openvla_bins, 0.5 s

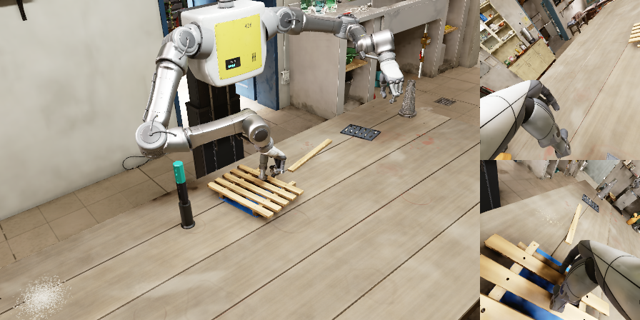R 107 67 1553, -8 94 34, 73 -18 66, 15, tips 16 28 122, 18 73 124, 7 47 80, -11 44 71. L 580 -236 1670, 7 87 49, -21 -47 86, 25, tips 15 -22 122, 17 -79 124, 7 -47 80, -11 -44 71. Base. Camera 876, -7 -86 -50

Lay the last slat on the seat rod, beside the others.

127 109 118 128 129 129 39 128 128 128 128 128 128 128 128 128 128 128 128 116 134 129 130 150 141 23 129 118 126 129 138 125 128 128 125 128 128 126 128 128 128
